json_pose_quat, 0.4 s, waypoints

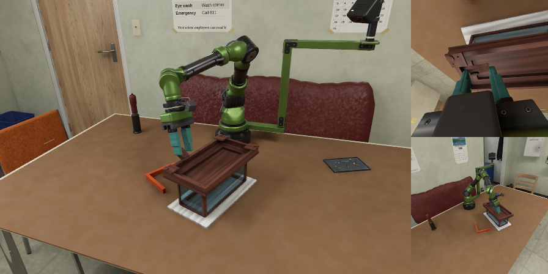R 481 -29 197, 22 24 -95, -93 33 -13, 38. Camera 1206 332 625, -84 -33 -43, -35 94 -3
{"arm": {"position": [0.481, -0.029, 0.197], "rotation": [0.162, -0.578, 0.799, 0.034], "gripper": 0.038}}

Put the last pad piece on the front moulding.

{"arm": {"position": [0.545, 0.037, 0.193], "rotation": [0.247, -0.565, 0.773, 0.149], "gripper": 0.028}}
